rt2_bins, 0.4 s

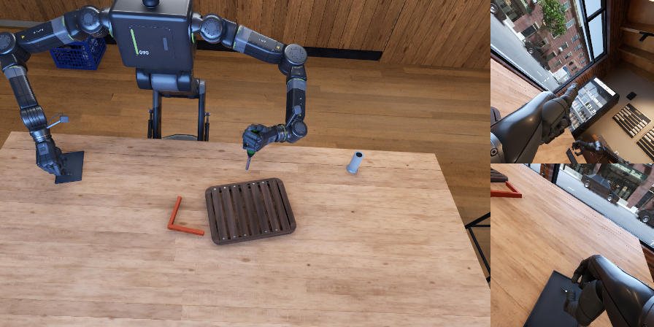R 453 -317 796, -4 20 -98, 98 20 0, 4, tips 17 33 106, 18 61 108, 6 44 74, -10 40 66, -21 39 59. L 436 336 1058, -23 -96 15, -96 20 -18, 0, tips 65 -95 79, 22 -33 65, 5 -30 62, -11 -27 57, -27 -39 72. Base. Camera 1212 330 1881, -61 3 -79, -2 100 6

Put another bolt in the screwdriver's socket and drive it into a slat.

0 128 128 128 128 128 128 245 128 128 128 128 128 128 128 128 128 128 128 128 128 128 128 134 187 98 141 133 148 255 128 128 128 128 128 128 128 128 128 128 128 128 128 128 128 128 128 128
